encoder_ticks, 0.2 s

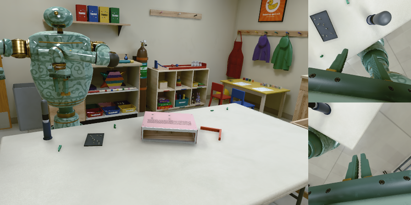R joints 115 72 -109 120 -118 104 -36, 400 -340 266, 0 0 -100, 77 -64 1, 7. L joints 90 8 -82 105 128 -123 94, 373 -30 264, 1 0 -100, -70 -71 -1, 56. Torso joints 344. Base. Camera 1713 -66 600, -87 39 -30, 40 92 4
3360,2864,802,3411,700,3229,1642,7,3070,2138,1117,3239,3501,651,3113,56,344,0,0,2048

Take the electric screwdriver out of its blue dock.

3360,2863,803,3411,700,3229,1643,9,3070,2140,1118,3240,3501,651,3113,56,344,4,-33,2057
